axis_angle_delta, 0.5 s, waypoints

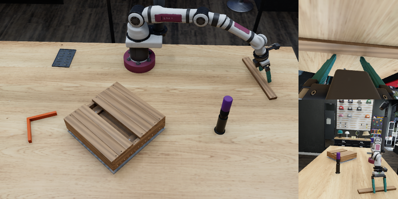R 90 648 20, -11 39 -92, -96 -28 0, 78. Camera 1241 123 1080, -67 -4 -74, -5 100 -1

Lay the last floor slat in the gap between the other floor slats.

position: 0.4 -1.5 -0.2; rotation: -0.98 -0.21 -0.02 2.8
